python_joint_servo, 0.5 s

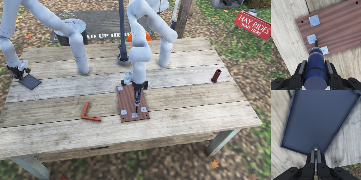R joints -86 37 -11 112 25 26 129, 132 -775 807, -4 -14 -99, 96 -29 0, 2. L joints 62 46 58 75 -38 79 -79, 521 28 967, 1 0 -100, -96 29 -1, 34. Camera 1171 -114 1844, -61 12 -78, 15 99 3
right.servo_j([-1.495, 0.653, -0.186, 1.962, 0.433, 0.447, 2.244])
right.gripper.move(0.002)
left.servo_j([1.085, 0.800, 1.020, 1.303, -0.669, 1.379, -1.374])
left.gripper.move(0.034)

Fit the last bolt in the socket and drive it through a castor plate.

right.servo_j([-1.359, 0.513, -0.233, 2.069, 0.388, 0.542, 2.126])
right.gripper.move(0.000)
left.servo_j([1.086, 0.799, 1.021, 1.303, -0.669, 1.378, -1.374])
left.gripper.move(0.000)
